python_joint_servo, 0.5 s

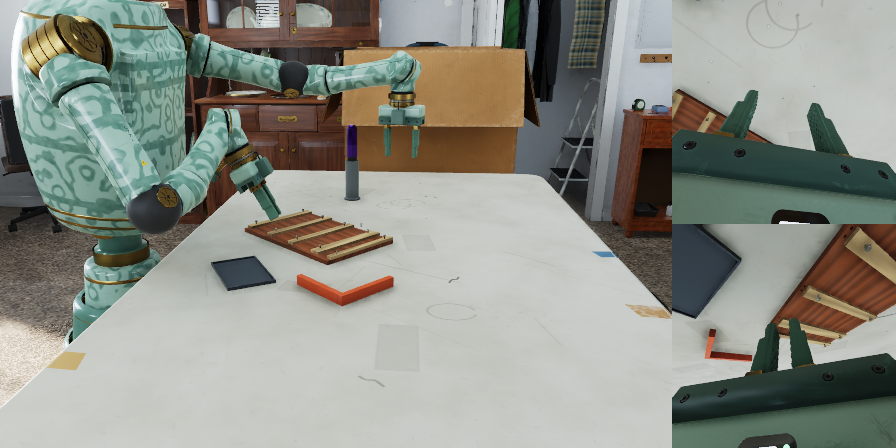R joints 39 16 -70 124 62 -140 126, 381 -33 95, 48 0 -88, -1 100 0, 14. L joints 78 22 -47 44 93 -121 -50, 644 305 167, 1 0 -100, 97 -23 1, 60. Torso joints 316. Base. Camera 684 -1241 458, -13 94 -30, 99 13 -1
right.servo_j([0.678, 0.280, -1.214, 2.161, 1.085, -2.448, 2.206])
right.gripper.move(0.014)
left.servo_j([1.356, 0.385, -0.816, 0.764, 1.621, -2.120, -0.875])
left.gripper.move(0.060)
torso.move(0.316)
base.move(0.000, 0.000, 0.000)

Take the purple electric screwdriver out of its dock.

right.servo_j([0.677, 0.280, -1.214, 2.161, 1.085, -2.449, 2.208])
left.servo_j([1.385, 0.653, -0.839, 1.152, 2.067, -2.483, -0.309])
